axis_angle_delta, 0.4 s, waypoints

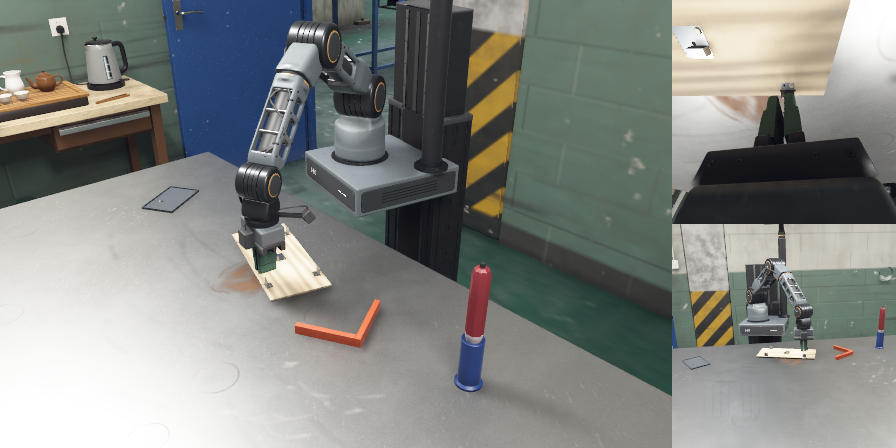R 472 322 822, 0 -1 -100, -10 99 -1, 6. Base. Camera 825 1337 1477, -40 -79 -47, -89 46 -2

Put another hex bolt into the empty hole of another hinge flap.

position: -0.3 0.0 0.0; rotation: 0.67 -0.24 0.70 0.2; gripper: 0.5
base: 0.0 0.0 0.0
